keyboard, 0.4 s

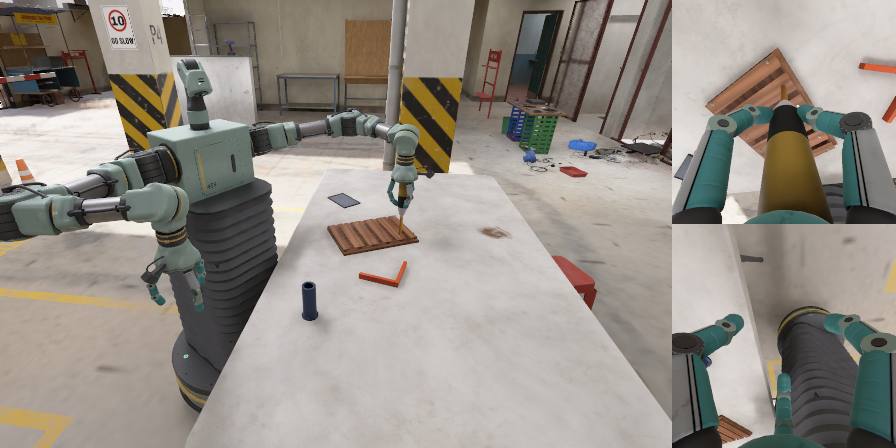R -354 533 653, 0 100 1, -73 -1 68, 96, tips 0 -56 147, 48 28 147, -49 28 147. L 248 536 1186, 3 100 -2, 24 -3 -97, 30, tips 0 25 145, 17 -11 146, -21 -12 146. Base. Camera 702, 0 47 88, 100 0 0

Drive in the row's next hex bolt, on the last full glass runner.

L> f3 x15
